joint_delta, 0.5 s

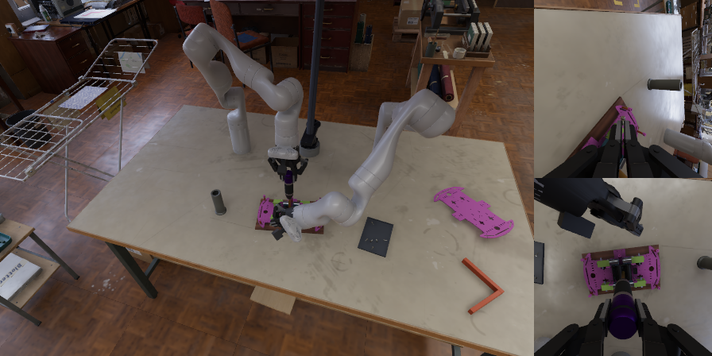R joints 15 39 -53 82 32 74 -66, 412 20 983, 0 0 -100, 7 -100 0, 32. L joints -8 58 -35 82 -22 51 24, 534 8 870, -22 -69 -69, -30 -63 72, 2. Camera 1136 250 1712, -66 -28 -69, -32 94 -8

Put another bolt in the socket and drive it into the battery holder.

R501504503505503492497483 L479621371428556528795498
